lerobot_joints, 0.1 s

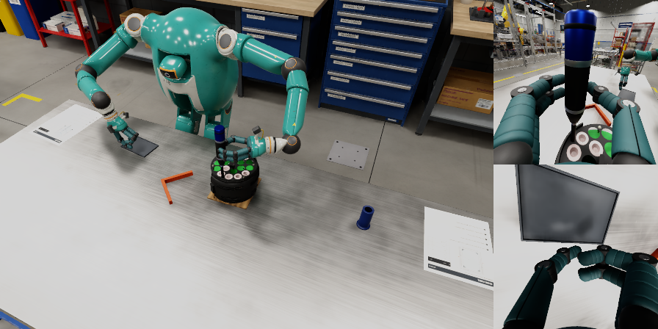R joints 55 45 -49 104 72 -80 -36, 427 -92 39, -3 33 -94, -10 94 33, 0, tips 0 0 145, 12 11 108, -12 11 109. L joints 52 89 -70 68 26 75 148, 512 425 259, 50 -87 0, -87 -50 -1, 28, tips 0 24 146, 12 -22 146, -12 -22 146. Torso joints 464. Base. Camera 1305 875 1007, -68 -31 -67, -41 91 -1
{"right_j1.pos": 55.4, "right_j2.pos": 45.4, "right_j3.pos": -48.8, "right_j4.pos": 104.5, "right_j5.pos": 72.2, "right_j6.pos": -80.3, "right_j7.pos": -36.4, "right_grip.pos": 0, "right_thumb_x.pos": 0.0, "right_thumb_y.pos": 0.3, "right_thumb_z.pos": 145.4, "right_index_x.pos": 11.5, "right_index_y.pos": 11.0, "right_index_z.pos": 108.2, "right_middle_x.pos": -11.5, "right_middle_y.pos": 10.7, "right_middle_z.pos": 108.6, "left_j1.pos": 51.5, "left_j2.pos": 89.2, "left_j3.pos": -69.8, "left_j4.pos": 68.1, "left_j5.pos": 25.8, "left_j6.pos": 74.8, "left_j7.pos": 148.5, "left_grip.pos": 23, "left_thumb_x.pos": 0.0, "left_thumb_y.pos": 23.6, "left_thumb_z.pos": 145.7, "left_index_x.pos": 11.5, "left_index_y.pos": -21.8, "left_index_z.pos": 145.5, "left_middle_x.pos": -11.5, "left_middle_y.pos": -21.9, "left_middle_z.pos": 145.6, "t1.pos": 464.0, "forward.pos": 0.0, "left.pos": 0.0, "turn_left.pos": 0.0}

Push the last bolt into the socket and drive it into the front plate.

{"right_j1.pos": 55.5, "right_j2.pos": 45.4, "right_j3.pos": -48.7, "right_j4.pos": 104.5, "right_j5.pos": 72.2, "right_j6.pos": -80.4, "right_j7.pos": -36.3, "right_grip.pos": 0, "right_thumb_x.pos": 0.0, "right_thumb_y.pos": 0.7, "right_thumb_z.pos": 145.4, "right_index_x.pos": 11.5, "right_index_y.pos": 11.6, "right_index_z.pos": 108.6, "right_middle_x.pos": -11.5, "right_middle_y.pos": 10.5, "right_middle_z.pos": 108.9, "left_j1.pos": 51.4, "left_j2.pos": 89.0, "left_j3.pos": -70.0, "left_j4.pos": 68.0, "left_j5.pos": 25.5, "left_j6.pos": 74.8, "left_j7.pos": 148.3, "left_grip.pos": 11, "left_thumb_x.pos": 0.0, "left_thumb_y.pos": -1.9, "left_thumb_z.pos": 135.0, "left_index_x.pos": 11.5, "left_index_y.pos": -1.6, "left_index_z.pos": 138.1, "left_middle_x.pos": -11.5, "left_middle_y.pos": -2.9, "left_middle_z.pos": 139.6, "t1.pos": 463.8, "forward.pos": 0.0, "left.pos": -0.1, "turn_left.pos": 0.0}
